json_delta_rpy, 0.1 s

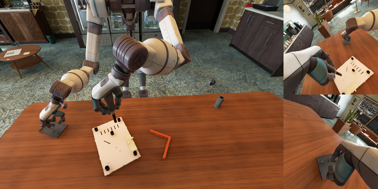R 624 -483 810, 0 1 -100, 41 -91 0, 4, tips 24 40 133, 27 76 135, 9 54 93. L 753 -76 1084, 1 9 -100, -26 96 9, 19, tips 21 -38 152, 34 -80 154, 9 -75 155. Base. Camera 1112 38 1487, -73 3 -68, 5 100 -2

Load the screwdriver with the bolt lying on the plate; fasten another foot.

{"right": {"position": {"x": 4.1, "y": 0.2, "z": -6.0}, "rotation": {"roll": 0.0, "pitch": 0.0, "yaw": 0.5}, "grip": 0.06}, "left": {"grip": 0.03}}
